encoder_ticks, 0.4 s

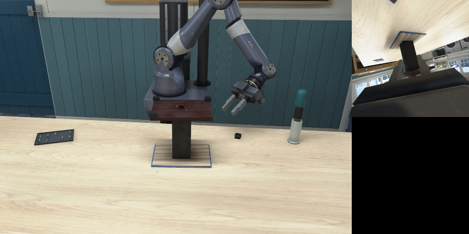R joints -68 47 93 -52 80 -37, 355 274 137, 60 -62 -51, 72 70 -1, 38. Torso joints 466. Base. Camera 1507 201 649, -90 -10 -43, -11 99 -1
1272,2588,3104,1458,2962,1627,38,466,0,0,2048

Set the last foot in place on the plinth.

1211,2613,3192,1344,2828,1685,38,466,0,0,2048
